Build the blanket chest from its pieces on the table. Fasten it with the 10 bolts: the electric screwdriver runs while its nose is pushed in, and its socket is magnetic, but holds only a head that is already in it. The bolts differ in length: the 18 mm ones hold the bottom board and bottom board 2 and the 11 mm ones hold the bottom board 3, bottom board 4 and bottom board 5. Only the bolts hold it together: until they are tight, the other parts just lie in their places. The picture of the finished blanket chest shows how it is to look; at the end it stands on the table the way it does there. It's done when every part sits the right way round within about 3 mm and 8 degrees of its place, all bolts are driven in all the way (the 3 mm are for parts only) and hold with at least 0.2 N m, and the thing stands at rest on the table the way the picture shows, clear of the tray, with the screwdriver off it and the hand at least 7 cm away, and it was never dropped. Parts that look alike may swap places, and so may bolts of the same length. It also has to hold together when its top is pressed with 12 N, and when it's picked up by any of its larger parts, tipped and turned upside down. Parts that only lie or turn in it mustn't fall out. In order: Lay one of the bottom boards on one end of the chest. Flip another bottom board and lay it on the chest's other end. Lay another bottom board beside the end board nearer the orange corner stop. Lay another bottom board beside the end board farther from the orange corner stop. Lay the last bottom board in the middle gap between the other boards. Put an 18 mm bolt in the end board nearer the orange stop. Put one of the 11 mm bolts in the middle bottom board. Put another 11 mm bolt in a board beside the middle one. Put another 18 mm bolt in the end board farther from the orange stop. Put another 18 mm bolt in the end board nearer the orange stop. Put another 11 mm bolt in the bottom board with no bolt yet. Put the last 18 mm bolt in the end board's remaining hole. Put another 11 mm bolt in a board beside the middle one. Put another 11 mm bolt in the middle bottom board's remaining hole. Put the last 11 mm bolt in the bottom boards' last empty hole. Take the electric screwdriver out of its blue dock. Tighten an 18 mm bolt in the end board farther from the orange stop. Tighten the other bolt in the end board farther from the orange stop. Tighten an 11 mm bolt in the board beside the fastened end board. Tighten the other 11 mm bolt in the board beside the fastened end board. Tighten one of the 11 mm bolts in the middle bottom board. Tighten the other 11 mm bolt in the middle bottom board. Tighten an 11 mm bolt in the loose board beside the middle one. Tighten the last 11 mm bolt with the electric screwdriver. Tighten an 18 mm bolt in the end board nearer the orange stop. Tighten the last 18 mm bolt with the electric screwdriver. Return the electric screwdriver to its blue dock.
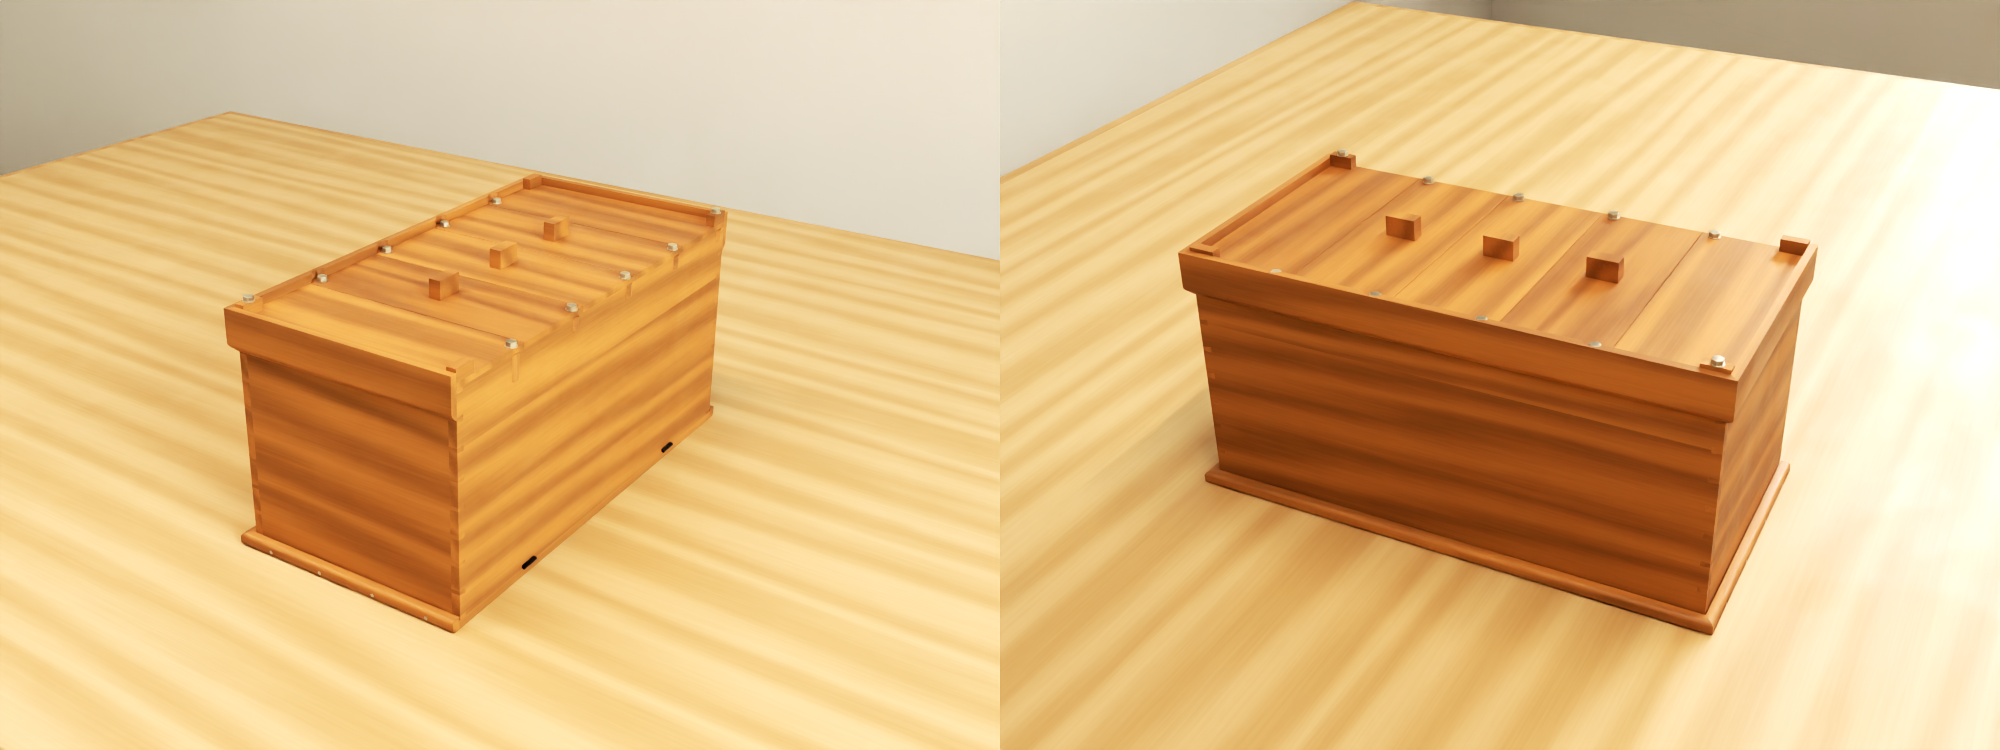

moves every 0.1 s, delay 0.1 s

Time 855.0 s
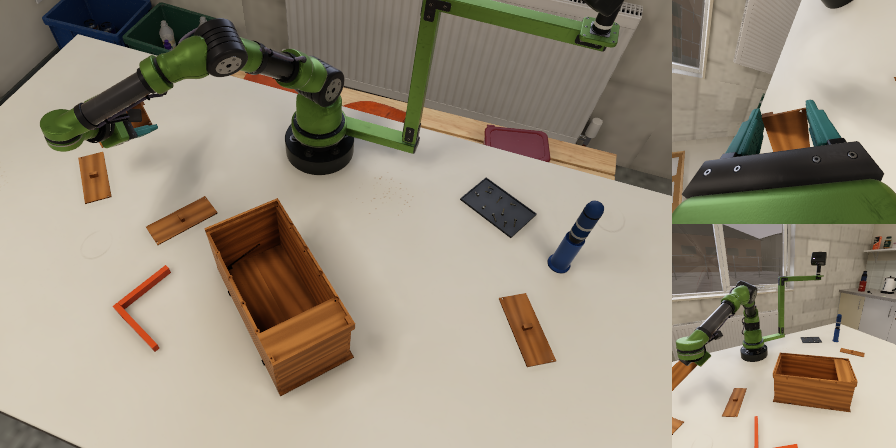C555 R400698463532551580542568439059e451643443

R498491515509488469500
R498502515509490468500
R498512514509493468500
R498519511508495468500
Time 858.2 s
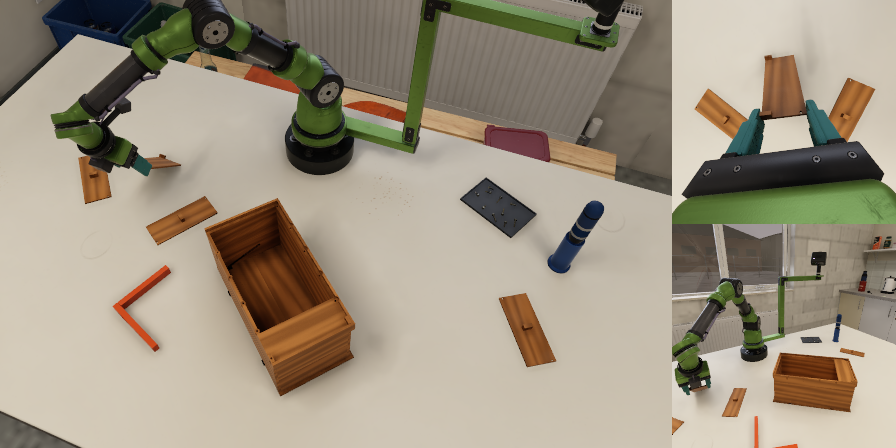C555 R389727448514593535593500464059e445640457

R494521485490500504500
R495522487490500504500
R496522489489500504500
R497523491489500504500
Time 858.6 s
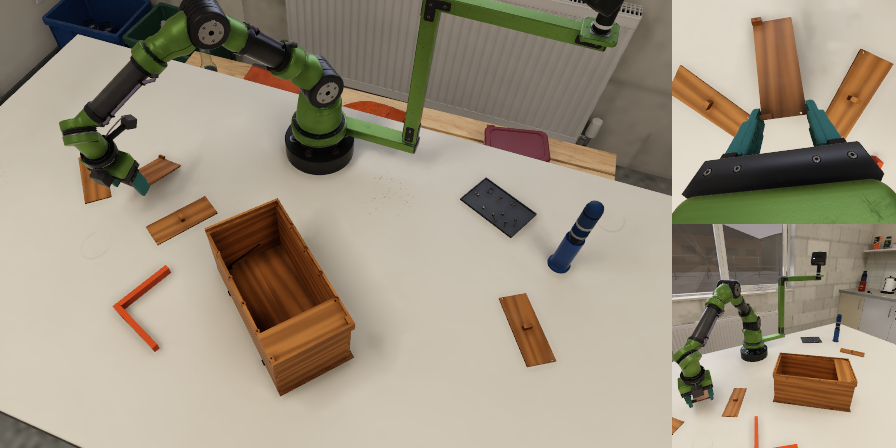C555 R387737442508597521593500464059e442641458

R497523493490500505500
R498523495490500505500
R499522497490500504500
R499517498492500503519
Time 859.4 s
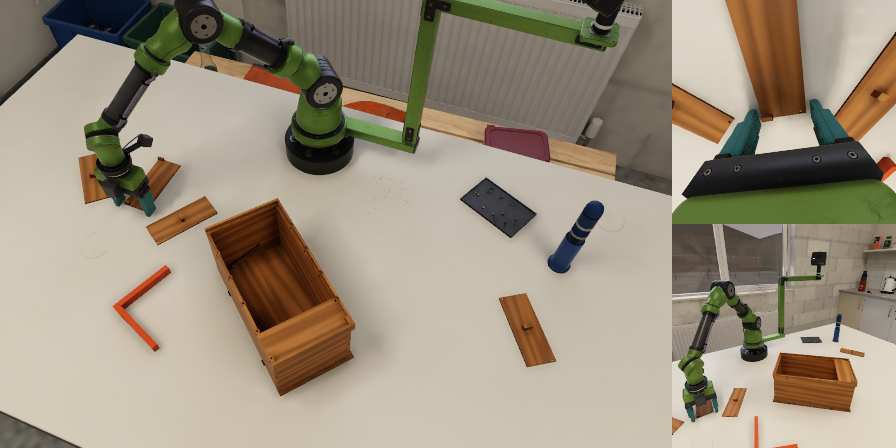C555 R386750438500600500593500464077e439642463

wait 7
R500499501
R501498504
R503496508
R505494511
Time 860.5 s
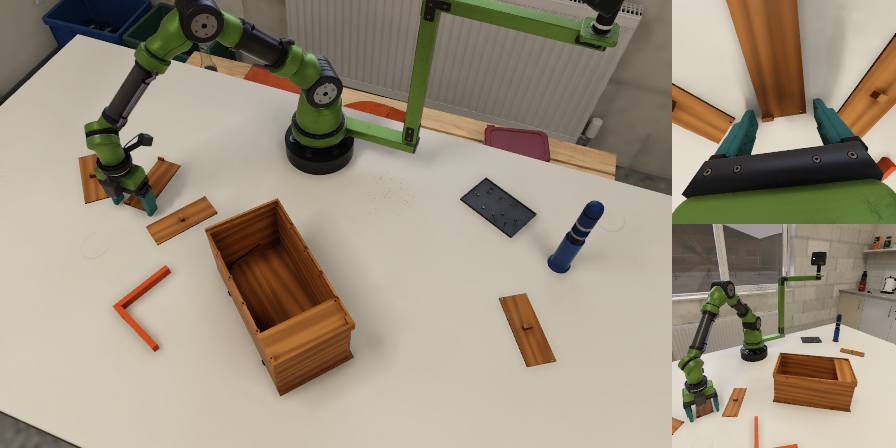C555 R386749439500600500593500464078e439641464

R506494516
R508495521
R508497522
R508498521
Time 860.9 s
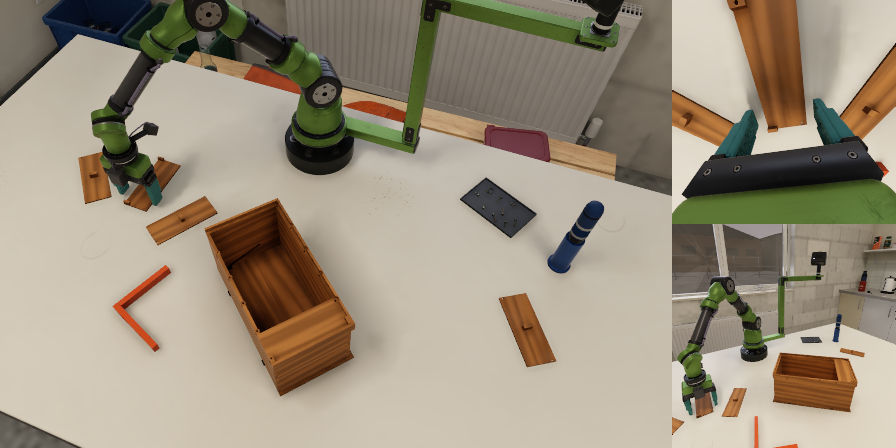C555 R388747446500600500593500464078e442638468

R506499516
R504499511
R503500506
hold
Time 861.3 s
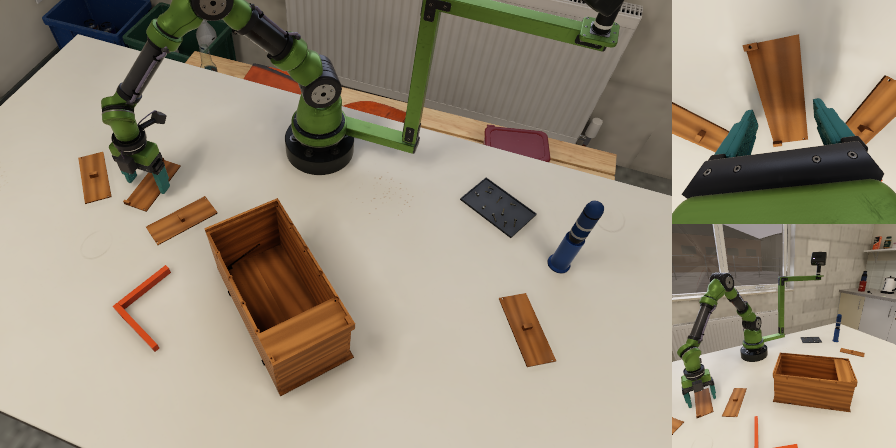C555 R391746453500600500593500464078e444635471

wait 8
R500500500500500500496
R500500501
R501501502500501500500
R502503503500501500506
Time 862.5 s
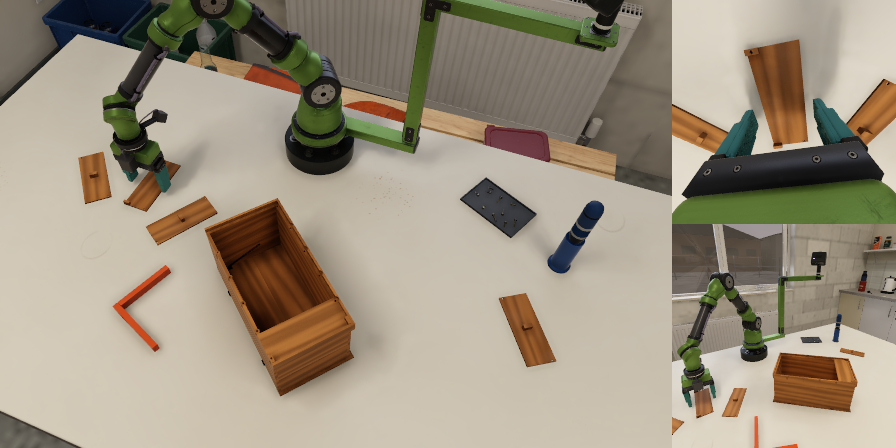C555 R391747454500600500593500464078e444635471

R502505503500501500500
R501506502
R500507501
R500505500
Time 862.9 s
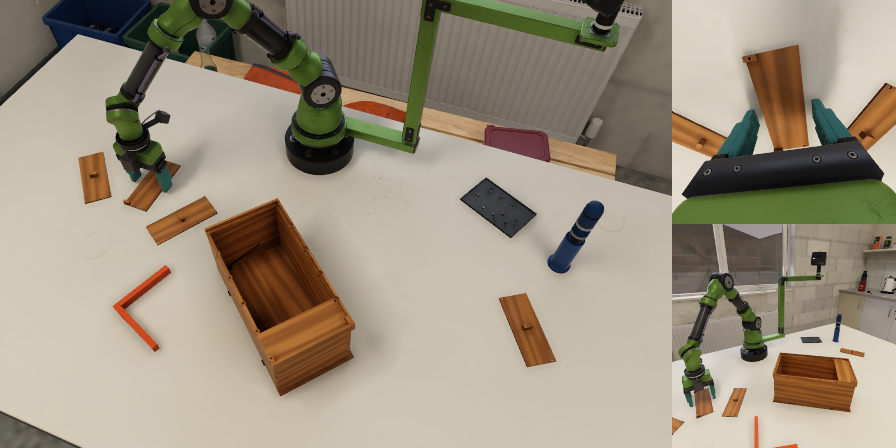C555 R392748455500600500593500463074e444635472

R500503500
hold
R500500500500500500479
hold
hold
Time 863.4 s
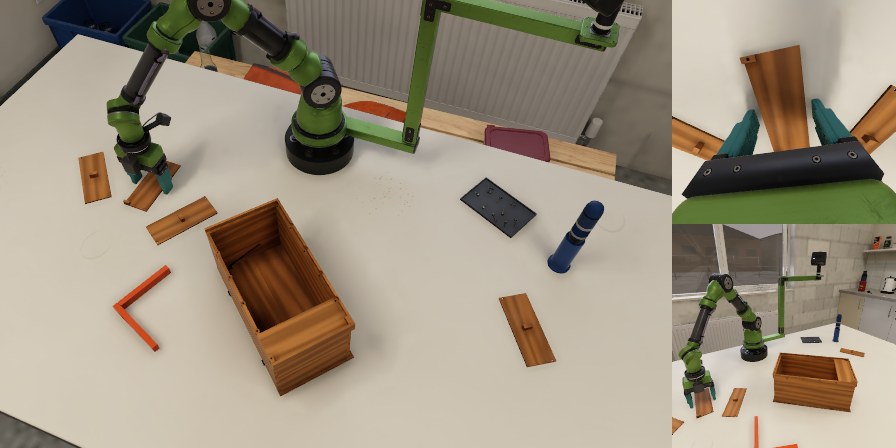C555 R392750455500600500593500463074e443636471

hold
hold
hold
hold
hold
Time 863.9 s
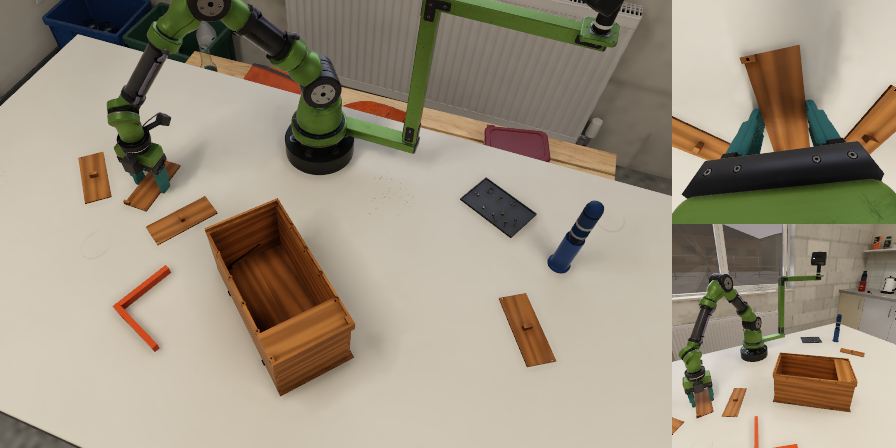C555 R392750455500600500593500463059e443636471

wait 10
R500498500
R500495500
R500492500
R500487500500501500500
R500479500500502500500
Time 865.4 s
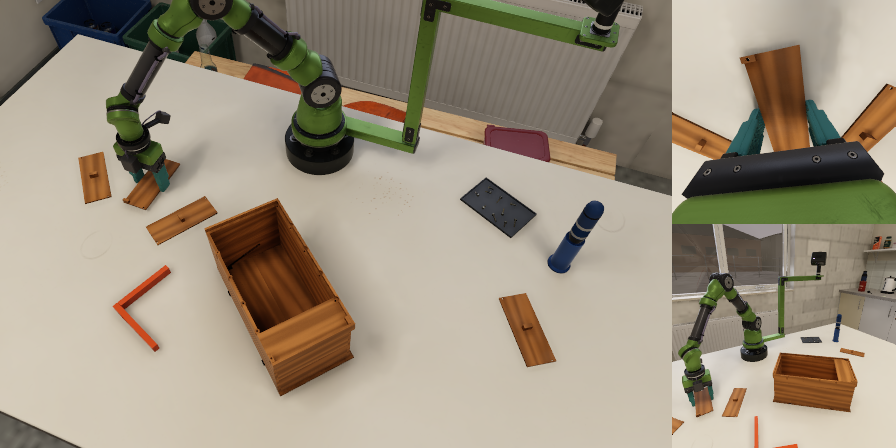C555 R392748455500600500593500463059e444635472

R502471498500503500500
R505464496500505500500
R507459494500507499500
R510456491500507499500
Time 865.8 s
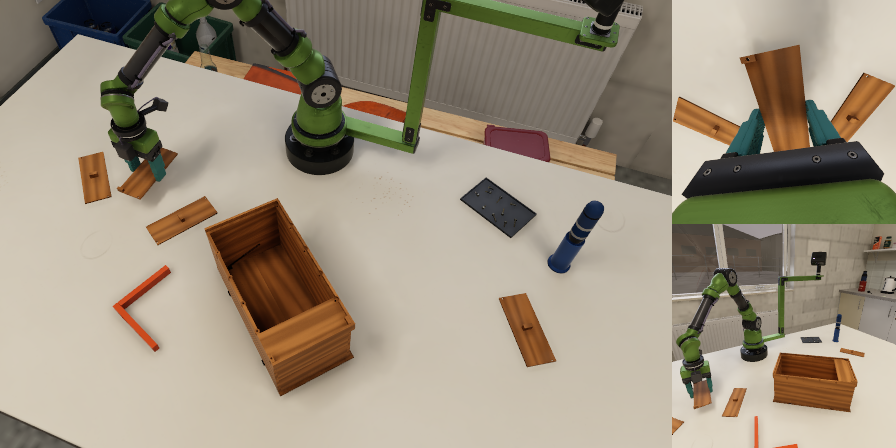C555 R393736454499600500591500458059e451630473

R514456488500507500500
R518457484500508500500
R522460480500509499500
R525464477500508499500
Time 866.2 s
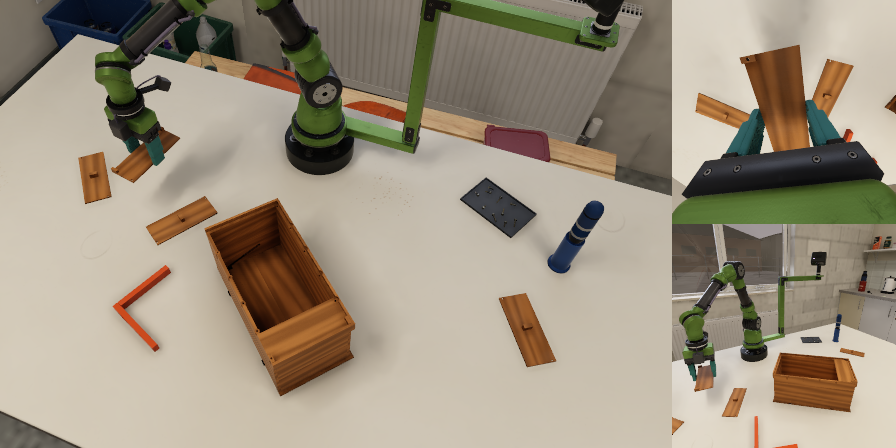C555 R399716449500600500585500448059e464624474

R529469474500508500500
R532475472500508500500
R534481470500508499500
R535486468500508499500
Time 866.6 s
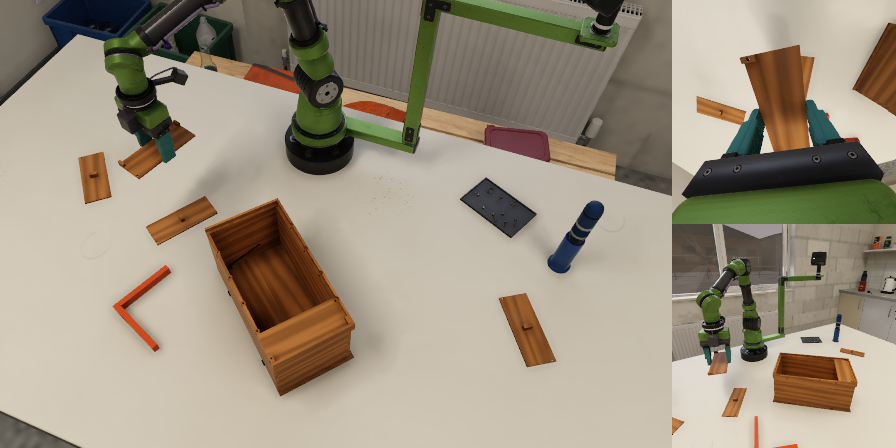C555 R412702438499600500578500437059e475620476

R536491466500508500500
R538496466500508500500
R538498466500508500500
R538499466500508500500
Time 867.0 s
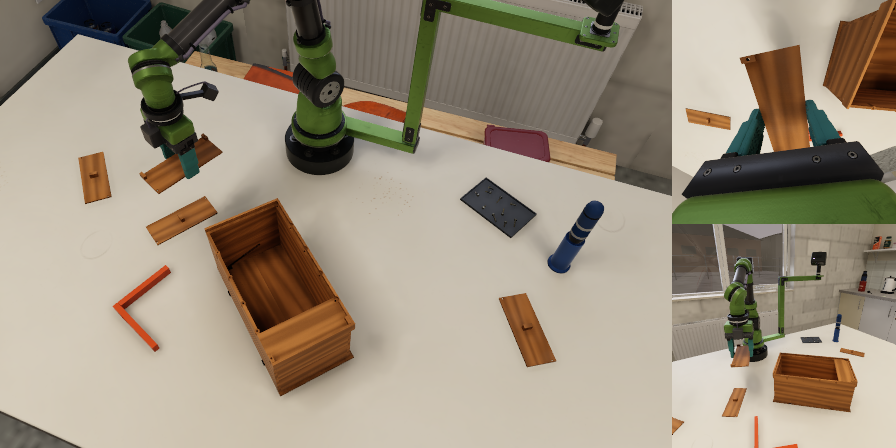C555 R428698423500600500570501428059e481619476

R538499466499508500500
R539501466499508499500
R537504466500508499500
R534510469500508500500
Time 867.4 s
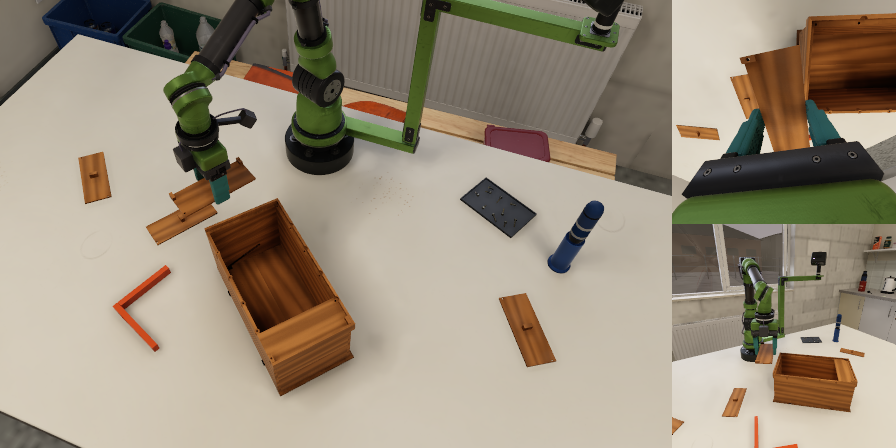C555 R445698408499600500560500420059e482619473

R529516473499508500500
R522520479499506500500
R516521486500504500500
R509519493500503500500
